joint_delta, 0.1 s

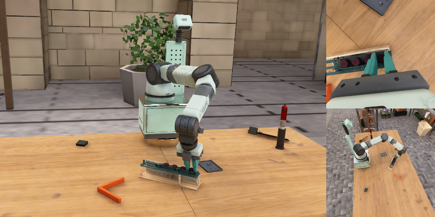R joints -27 82 -59 70 69 88 -1, 528 5 83, -32 23 -92, 58 81 -1, 22. Camera 1820 -398 693, -94 20 -26, 20 98 3

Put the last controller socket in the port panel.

R497500498503503501499495
